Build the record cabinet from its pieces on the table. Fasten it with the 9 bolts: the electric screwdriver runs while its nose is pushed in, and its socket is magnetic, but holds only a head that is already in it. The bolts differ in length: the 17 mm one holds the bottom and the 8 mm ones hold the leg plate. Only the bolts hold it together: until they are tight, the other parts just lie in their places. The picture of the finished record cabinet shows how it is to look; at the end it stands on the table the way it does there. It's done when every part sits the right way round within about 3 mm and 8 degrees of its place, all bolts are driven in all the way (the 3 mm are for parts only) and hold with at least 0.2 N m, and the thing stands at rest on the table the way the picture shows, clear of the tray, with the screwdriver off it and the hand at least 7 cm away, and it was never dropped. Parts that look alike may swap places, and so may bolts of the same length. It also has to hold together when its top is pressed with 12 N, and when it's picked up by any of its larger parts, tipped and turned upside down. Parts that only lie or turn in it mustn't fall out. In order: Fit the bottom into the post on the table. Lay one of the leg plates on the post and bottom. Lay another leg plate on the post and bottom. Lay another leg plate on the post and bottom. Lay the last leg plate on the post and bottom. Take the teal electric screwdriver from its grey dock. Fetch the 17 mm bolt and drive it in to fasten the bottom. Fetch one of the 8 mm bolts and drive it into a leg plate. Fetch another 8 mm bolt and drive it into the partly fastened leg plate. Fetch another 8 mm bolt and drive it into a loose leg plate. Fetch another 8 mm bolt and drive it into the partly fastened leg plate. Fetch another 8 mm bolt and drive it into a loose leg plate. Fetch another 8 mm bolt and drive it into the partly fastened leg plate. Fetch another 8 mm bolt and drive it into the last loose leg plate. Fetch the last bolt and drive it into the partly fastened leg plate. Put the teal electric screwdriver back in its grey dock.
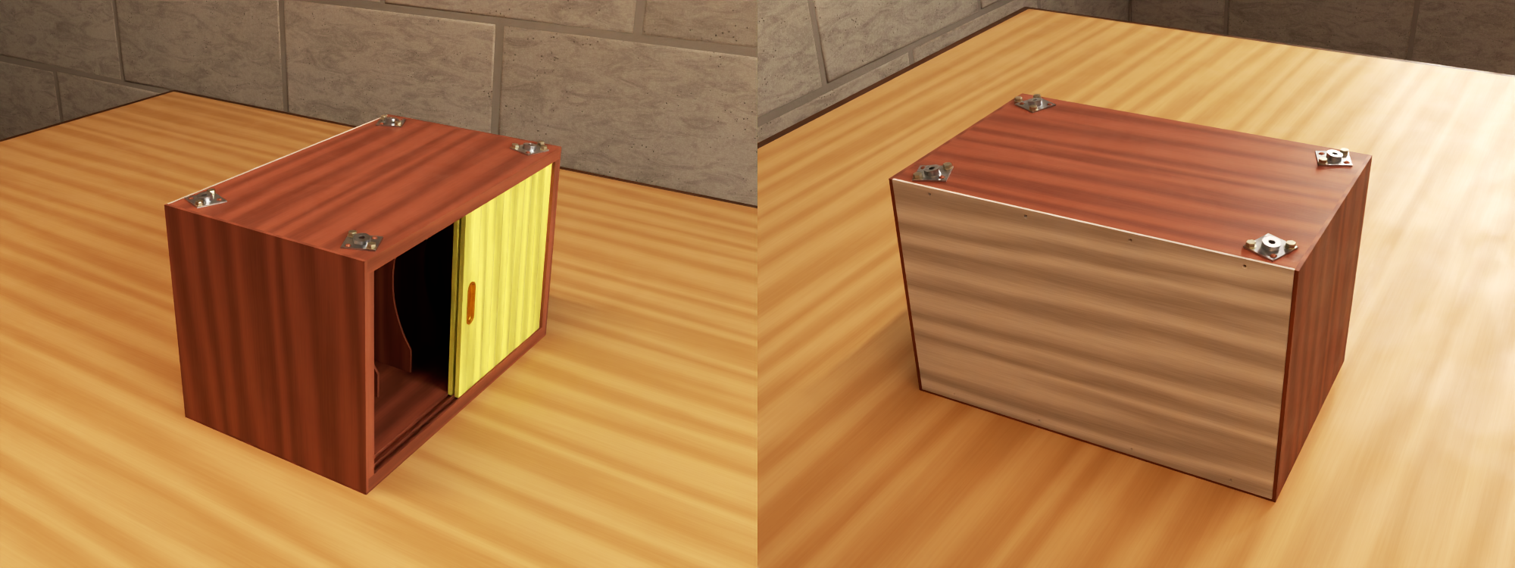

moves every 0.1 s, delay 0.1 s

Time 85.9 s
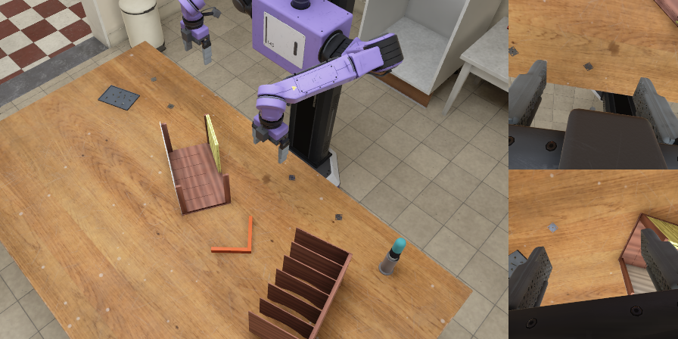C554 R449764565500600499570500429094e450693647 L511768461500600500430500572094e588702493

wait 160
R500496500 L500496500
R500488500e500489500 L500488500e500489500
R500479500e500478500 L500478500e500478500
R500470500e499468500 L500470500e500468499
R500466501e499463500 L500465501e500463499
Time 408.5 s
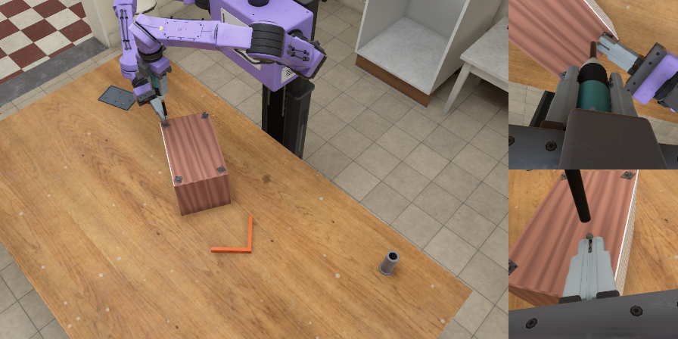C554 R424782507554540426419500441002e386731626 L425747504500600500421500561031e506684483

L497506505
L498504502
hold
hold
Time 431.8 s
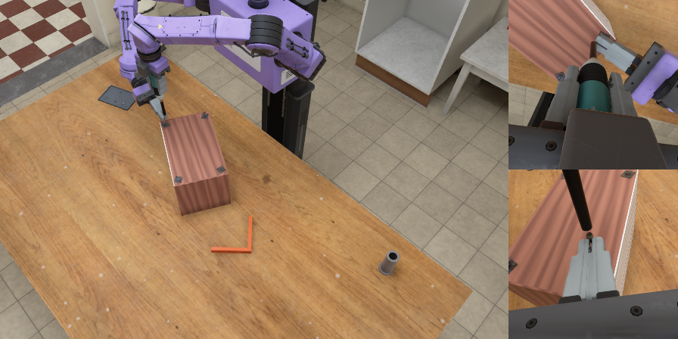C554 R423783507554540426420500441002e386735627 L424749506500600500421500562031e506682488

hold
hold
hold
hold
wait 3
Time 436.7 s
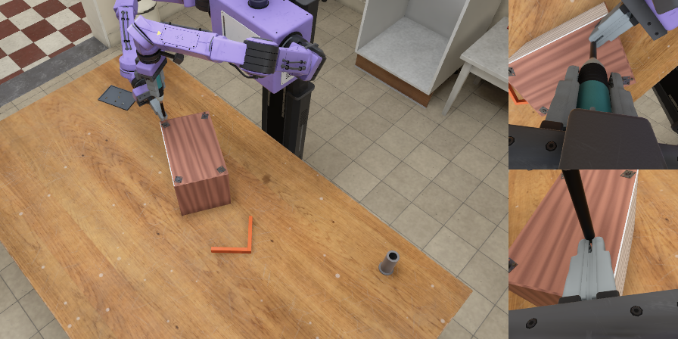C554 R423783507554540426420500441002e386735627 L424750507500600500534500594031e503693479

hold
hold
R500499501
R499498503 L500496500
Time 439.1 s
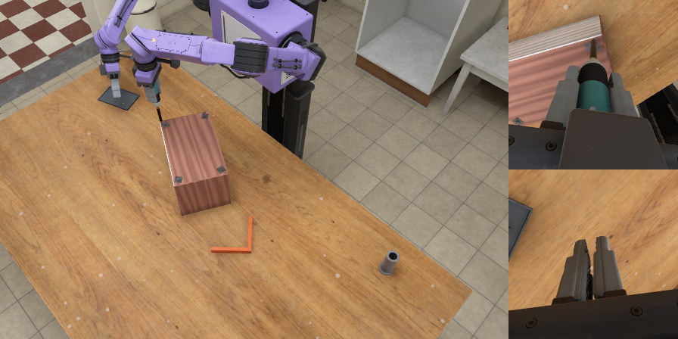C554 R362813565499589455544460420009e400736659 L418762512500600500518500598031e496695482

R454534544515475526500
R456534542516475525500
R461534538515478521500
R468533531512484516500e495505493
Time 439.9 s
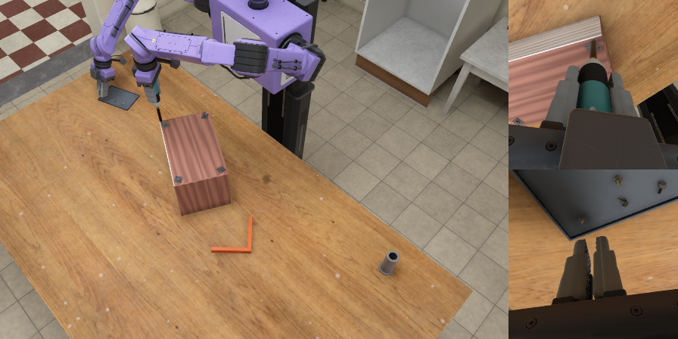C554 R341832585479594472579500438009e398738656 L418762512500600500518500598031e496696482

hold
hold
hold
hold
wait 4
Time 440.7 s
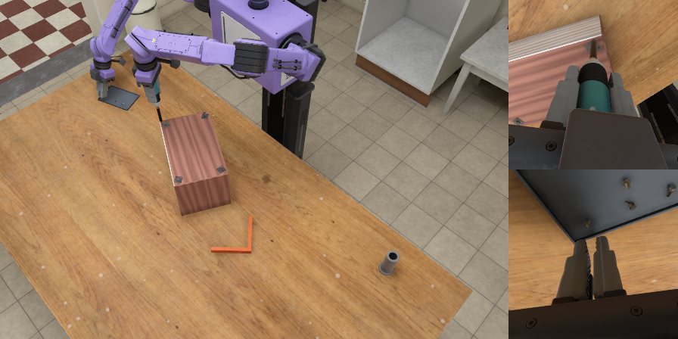C554 R341833585479594472579500438009e398738656 L418762512500600500518500598031e496696482

hold
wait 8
R500501501500501500500
R499504501500502500500 L501502501
R499508501500504500500 L502504501
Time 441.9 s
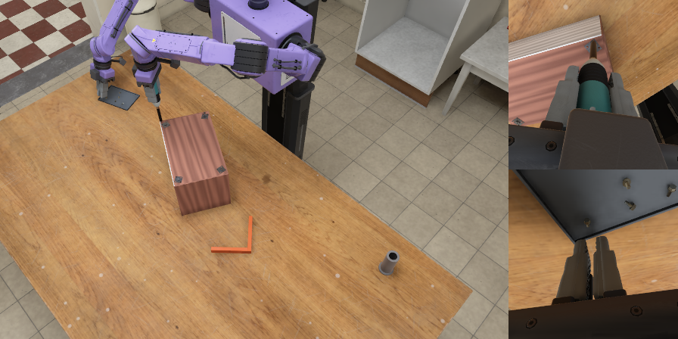C554 R340833585478594472578500438009e398738656 L418762512500600500518500598031e496696482

R499511500500506500500 L502507501
R499512500500506500500 L502507500
R499511500500505500500 L501506500
R499509501 L501504500
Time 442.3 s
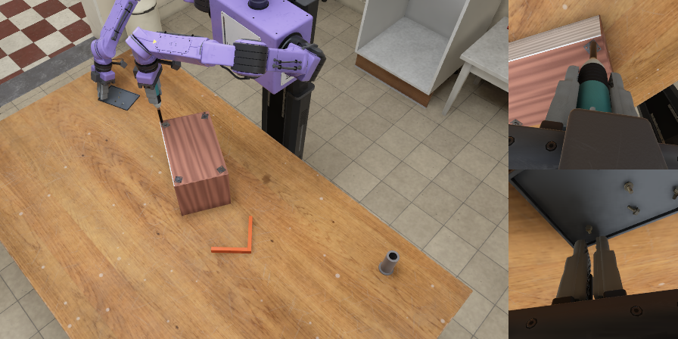C554 R340836585477594474575500434009e396738654 L419764512500600500518500598031e496696482

R499506501
L501501500
R500501500
L500500500
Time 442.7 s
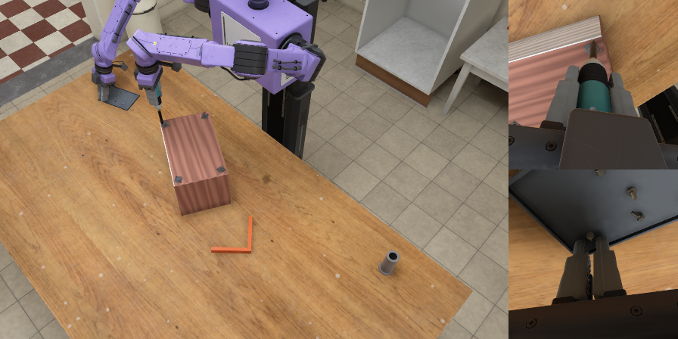C554 R340838586477594474573500432009e396738652 L419765512500600500518500598031e496697481

hold
hold
hold
hold
hold
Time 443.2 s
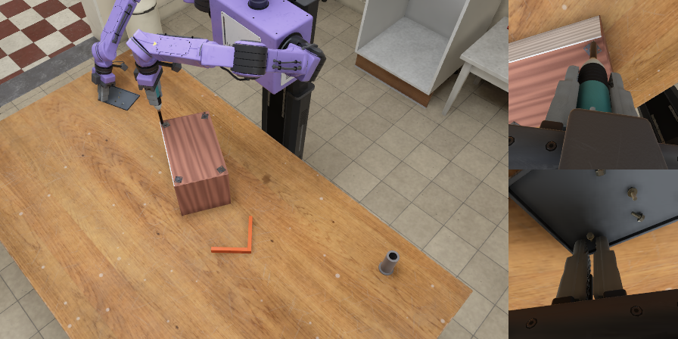C554 R340838586477594474573500432009e395738652 L419765512500600500518500598031e496697482

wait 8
L501501500
L501503500
L501505500
L500506500
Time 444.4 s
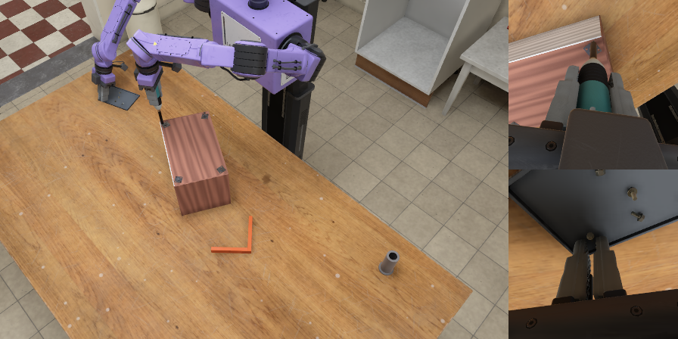C554 R340838585477594474573500432009e395738652 L419766512499600500518501598031e496697481

L500507500
L500507500
hold
hold
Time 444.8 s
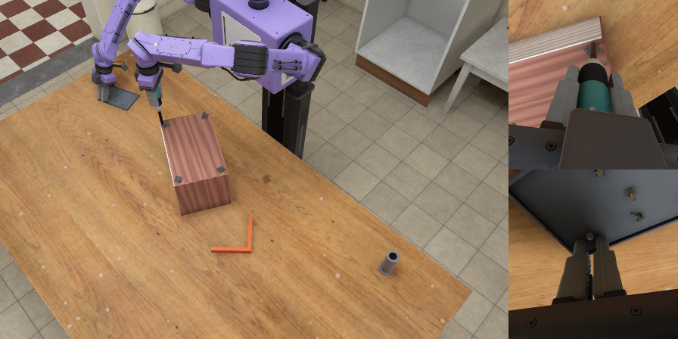C554 R340838586477594474573500432009e395738652 L419767512499600499518501598031e496697481

hold
hold
L500505500
hold
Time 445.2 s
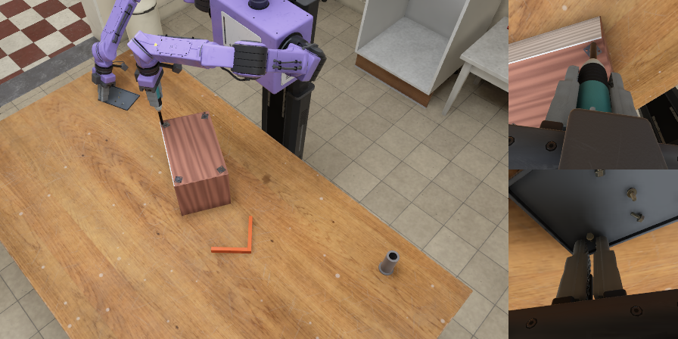C554 R340838586477594474573500432009e395738652 L419767512499600499518501598031e496697481

hold
L500505500
hold
hold
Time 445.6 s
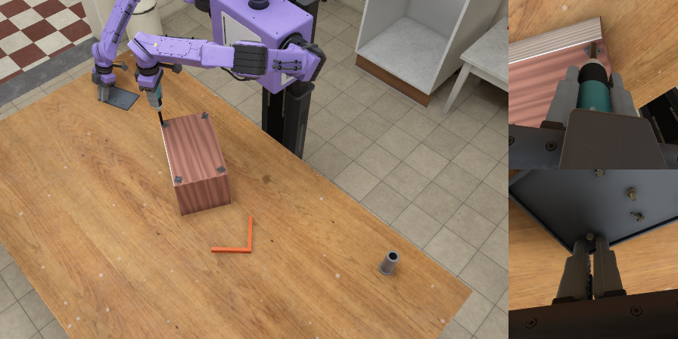C554 R340838586477594474573500432009e395738652 L419767512499600499518501598031e496697481

hold
hold
hold
L500505500
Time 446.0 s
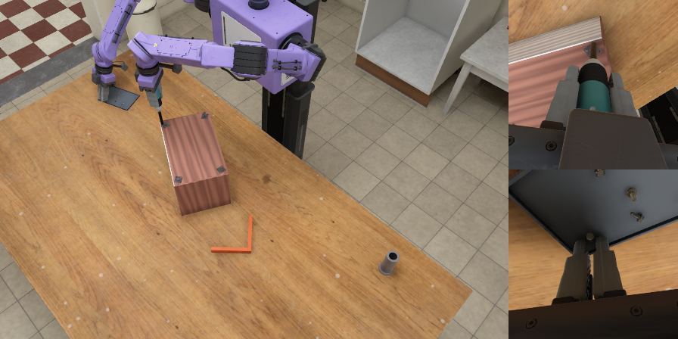C554 R340838586477594474573500432009e395738652 L419767512499600499518501598031e496697481

hold
hold
hold
hold
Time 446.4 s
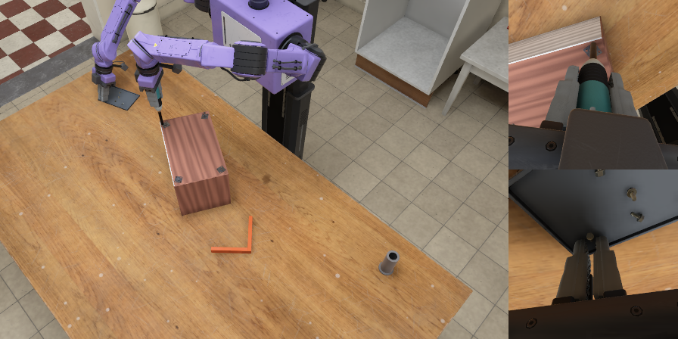C554 R340838586477594474573500432009e395738652 L419767512499600499518501598031e496697481

hold
hold
hold
hold
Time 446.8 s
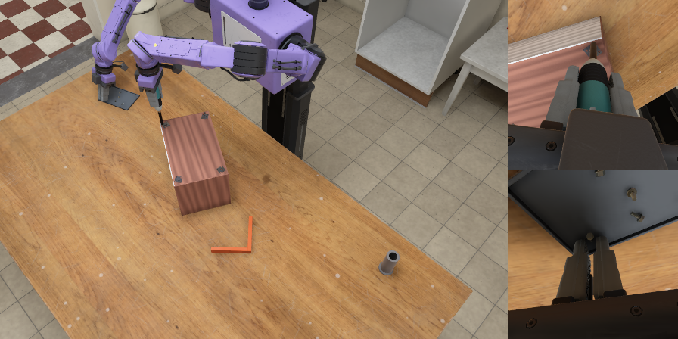C554 R340838586477594474573500432009e395738652 L419767512499600499518501598031e496697481

hold
hold
hold
hold
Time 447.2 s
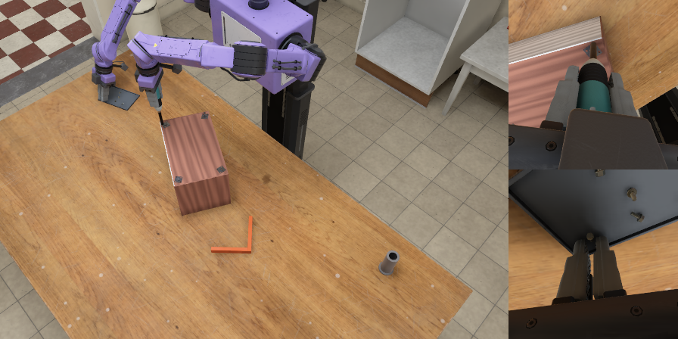C554 R340838586477594474573500432009e395738652 L419767512499600499518501598031e496697481

hold
hold
hold
hold
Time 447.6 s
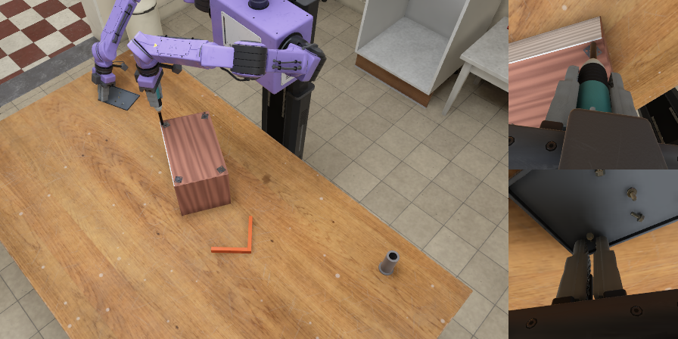C554 R340838585477594474573500432009e395738652 L419767512499600499518501598031e496697481

hold
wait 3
R500500500500500500491
hold
hold
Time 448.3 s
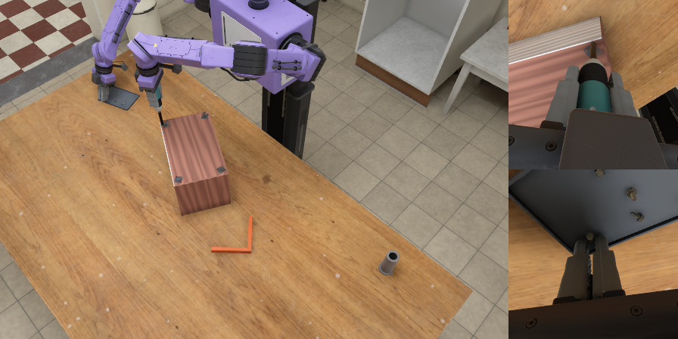C554 R340838586477594474573500432002e395738652 L419767512499600499518501598031e496697481

R500499500 L501503500
R501496499500501500500 L501502500
R504489496498504497500 L501500500
R508482492495508493500 L500498500
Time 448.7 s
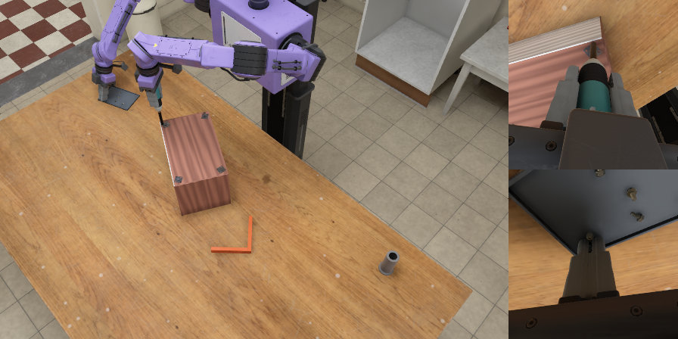C554 R340838585477594474573499432002e396738653 L419767512499600499518501598031e496697481

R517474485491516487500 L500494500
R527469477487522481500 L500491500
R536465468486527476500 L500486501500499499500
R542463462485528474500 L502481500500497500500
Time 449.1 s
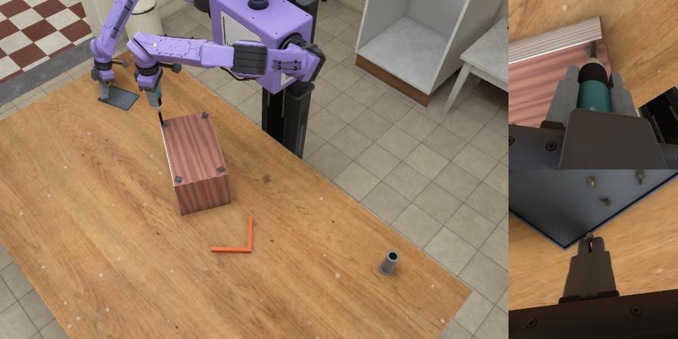C554 R346830580485594468558482421002e398737657 L418766512500600500518500598031e496696482

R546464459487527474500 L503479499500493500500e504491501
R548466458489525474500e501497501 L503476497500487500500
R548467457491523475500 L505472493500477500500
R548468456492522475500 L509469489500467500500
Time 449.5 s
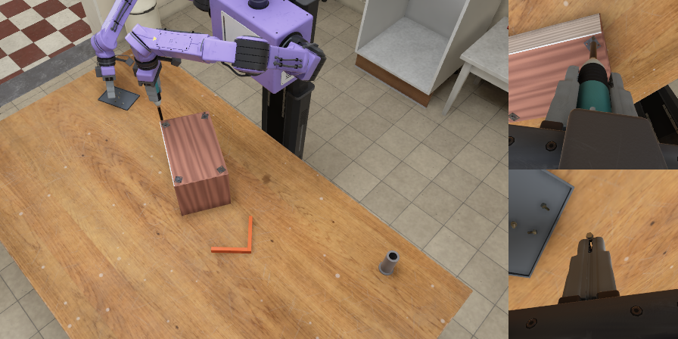C554 R360818568500590457523458412002e399736658 L419759512500600500509500600031e498693483

R548468456494521476500 L512469486500460500500
R548468456495520476500 L515471485500456500500e521474508
R548468455496518476500e491494486 L514477486500455500500
R547470455496518476500 L512482487500456500500e517480509
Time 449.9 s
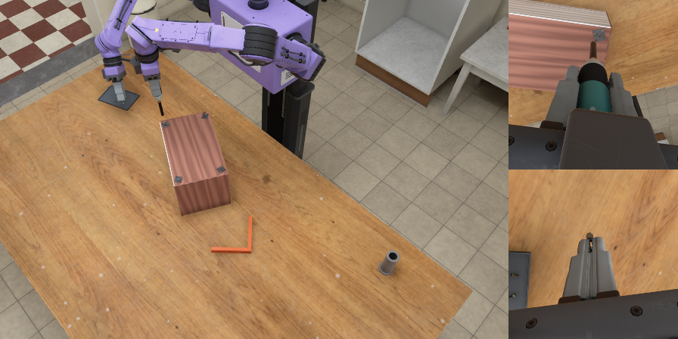C554 R374809555512586450494451413002e397734655 L422750508500600500471500596031e503686486

R547471455497517476500e489495481 L510489491500461500500
R546471456498517475500 L507493494500467500500
R548472457499517474500 L505499497500475500500
R548471456499517473500 L502500499500483500500
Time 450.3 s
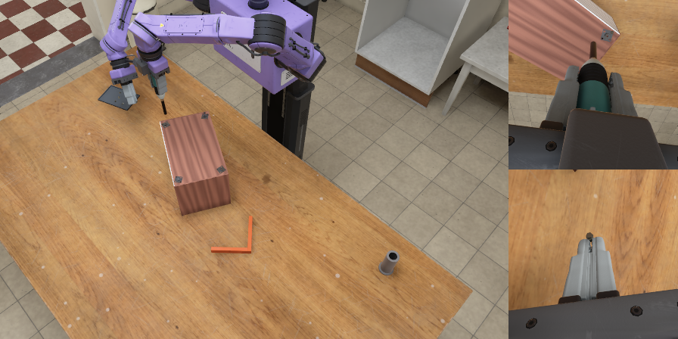C554 R389799541524580444464454419002e394731649 L426746504500600500431500573031e508681489

R548472455501517472500e488490470
R548474455502517470500 Le498496501
R548475455503517469500e488493465 L499500500500499500500
R547477455503516469500
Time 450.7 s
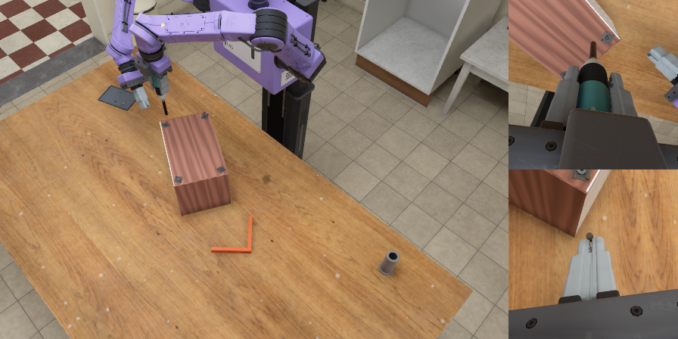C554 R405790526536571439437471428002e390728640 L426746504500600500421500562031e509680491

R543482459502513474500
R536486464502510480500
R526492474501506488500
R517495482
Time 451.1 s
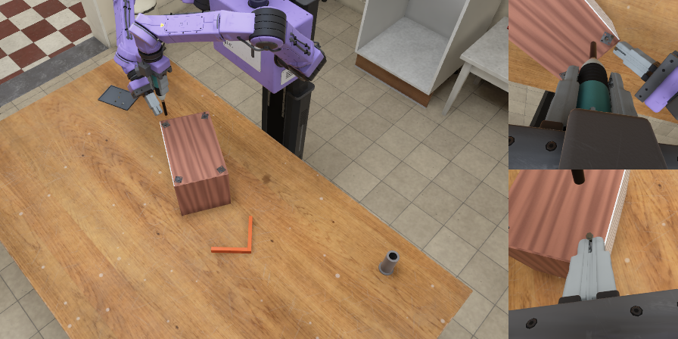C554 R419784513546561435421495439002e387725628 L426746504500600500421500562031e508679490

R509498490
hold
hold
hold
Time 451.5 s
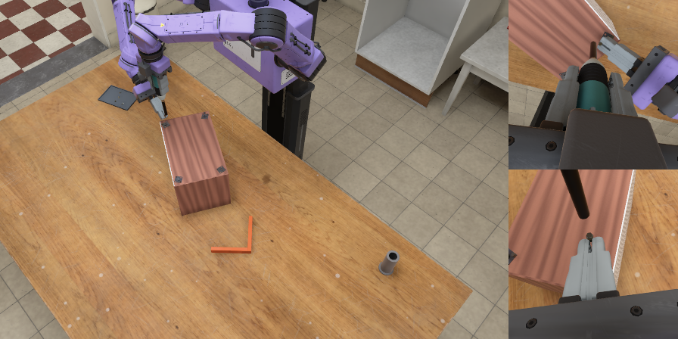C554 R423783508548558434419500441002e386724623 L426746504500600500421500562031e508679490

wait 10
L500500501
L498502504
L496505506
L494507507
L495507506
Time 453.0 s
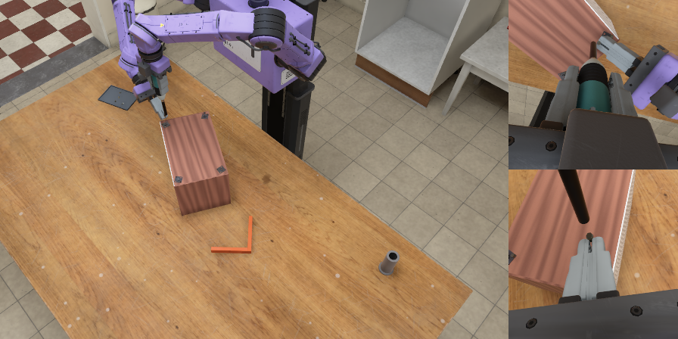C554 R423783508548558434419500441002e386724623 L425747505500600500421500562031e507679491

L496506503
R501499500 L499504501
L500502500
hold
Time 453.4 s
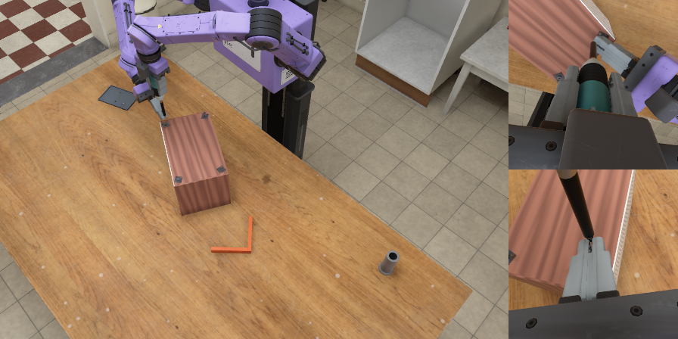C554 R423783508548558434419500441002e386724623 L424750506500600500421500562031e505680491

hold
hold
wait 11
L500500500500501500500
L500500500500512500500
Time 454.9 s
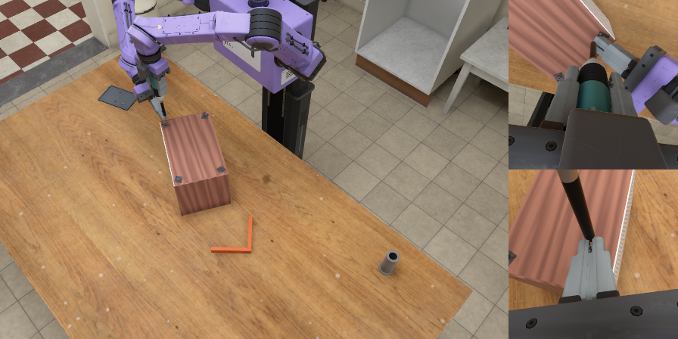C554 R424783508548558434419500441002e386724622 L424750506500600500421500562031e505680491

L500500500500526500500
L501500500500537501500
L501500500500542501500
L500500501500544500500
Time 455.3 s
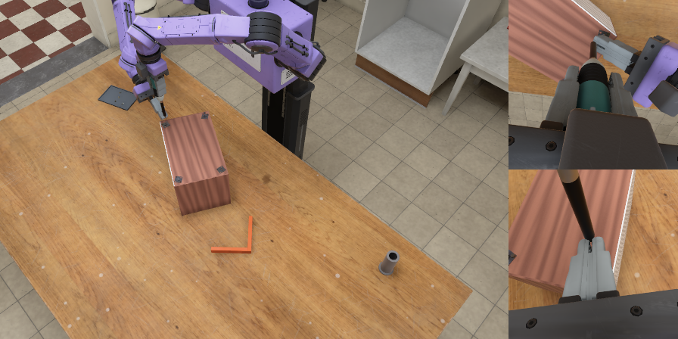C554 R423783508548558434419500441002e386724622 L424750506500600500442500581031e505683488

L500500500500544500500
L500500501500544500500
L500500501500544500500
L500500501500544500500
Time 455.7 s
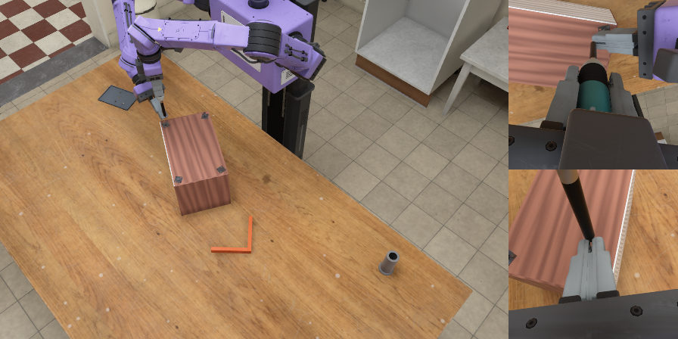C554 R424782508548558434419500441002e386724622 L424750506500600500482500598031e505685484

L501500500500543500500
L500499500500532500500
hold
hold
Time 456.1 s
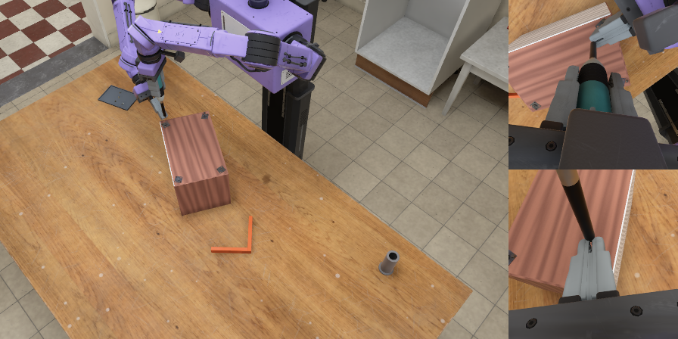C554 R424782508548558434419500441001e386724622 L424750507500600500531500595031e504690480

hold
hold
hold
hold
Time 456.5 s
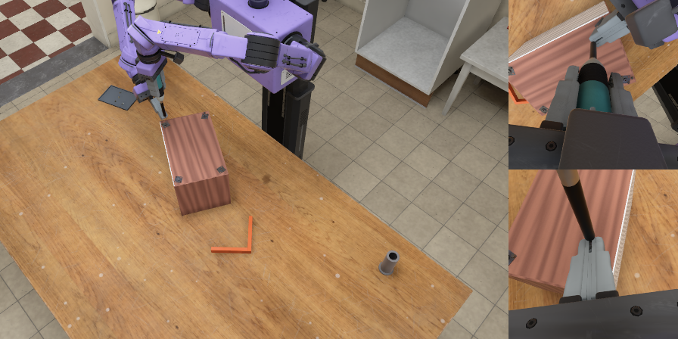C554 R424782508548558434419500441001e386724623 L424750507500600500534500594031e503690480

hold
hold
hold
hold
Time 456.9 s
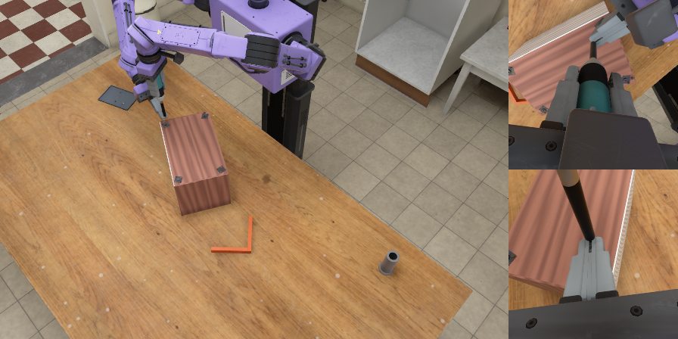C554 R423782508548558434419500441001e386724623 L424750507500600500534500594031e503690480

hold
hold
hold
hold
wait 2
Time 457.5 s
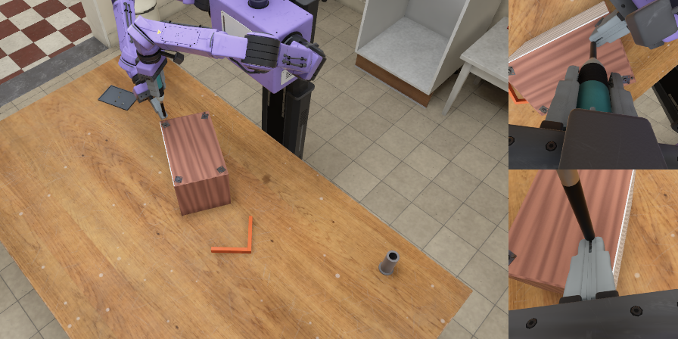C554 R424782508548558434419500441001e386724623 L424750507500600500534500594031e503690480

hold
hold
hold
hold
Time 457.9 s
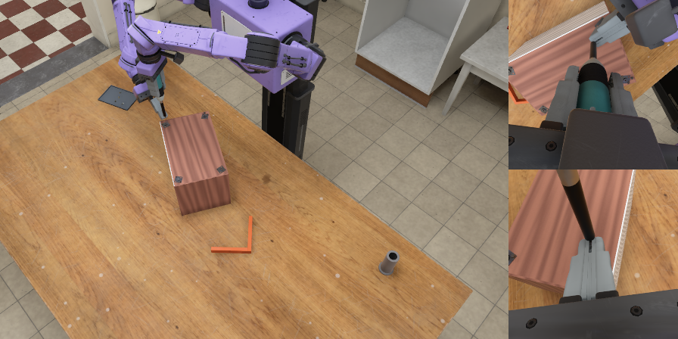C554 R424782508548558434419500441001e386724622 L424750507500600500534500594031e503690480

R500500501500500500515
R500500501500500500508
hold
hold
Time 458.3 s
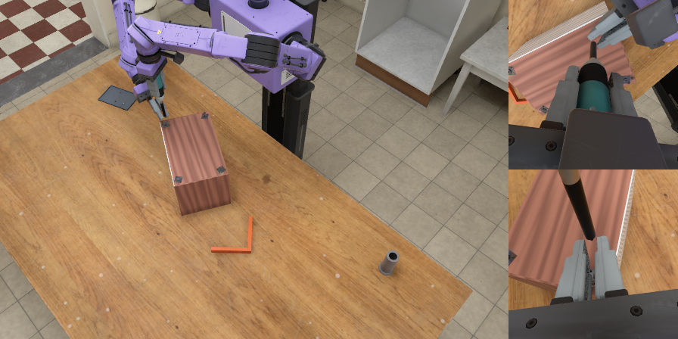C554 R423783508548558434419500441008e386724623 L424750507500600500534500594031e503690480

hold
R499498502 L501497500
R496496505500499502500 L501495501
R492494511499497506500 L500493503500498500500
R486496518498494513500 L500497506500495500500
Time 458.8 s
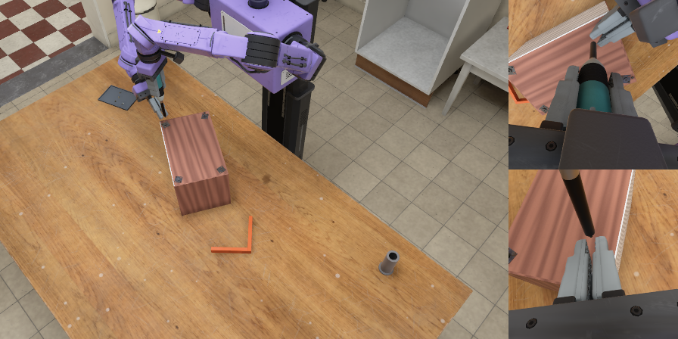C554 R423782509548559435420499441008e386724623 L424749507500600500534500594031e504690481

R478501528497488524500 L500508509500491500500
R469508536496483534500e508495530 L500520511500489500500
R461516543496478541500 L500530511500490500500
R456523546498475543500 L500532509500492500500
